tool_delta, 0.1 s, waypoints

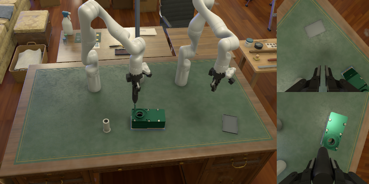R 9 1076 1090, 0 100 0, 29 0 -96, 36. L 481 1058 1098, 0 100 0, -61 0 -79, 10. Camera 1349, 2 71 70, 100 -2 0

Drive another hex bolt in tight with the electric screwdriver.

R502502477500500500464 L500500500500499499500
